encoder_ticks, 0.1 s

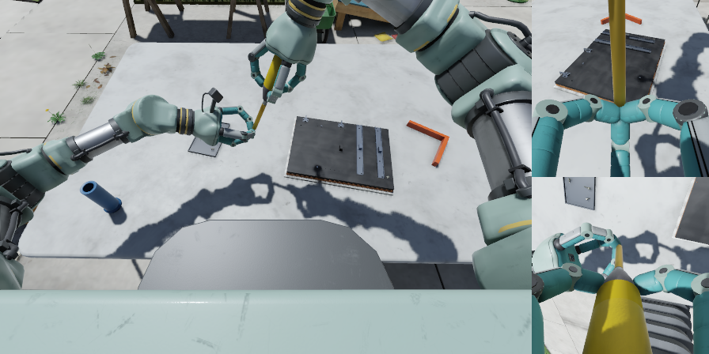R joints 86 20 -66 89 -123 117 -25, 508 -9 1034, -7 33 -94, -57 -79 -23, 28, tips 0 -24 132, 18 11 132, -17 11 132. L joints 54 45 -68 104 -79 40 -122, 501 32 919, 16 -91 -38, -83 -33 46, 0, tips 0 7 133, 6 -4 133, -7 -4 133. Torso joints 347. Base. Head 0 58. Camera 95 1 1366, 52 0 -86, 0 -100 0
3025,2276,1292,3066,651,3377,1768,28,0,-24,132,18,11,132,-17,11,132,2662,2558,1278,3230,1145,2506,657,0,0,7,133,6,-4,133,-7,-4,133,347,0,0,2048,2048,2714

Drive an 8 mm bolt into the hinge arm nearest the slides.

3039,2282,1265,3070,677,3348,1570,13,1,-4,119,-8,-7,106,5,-3,113,2658,2557,1280,3229,1143,2507,654,0,0,3,131,2,1,129,-1,-1,129,350,0,0,2048,2048,2714
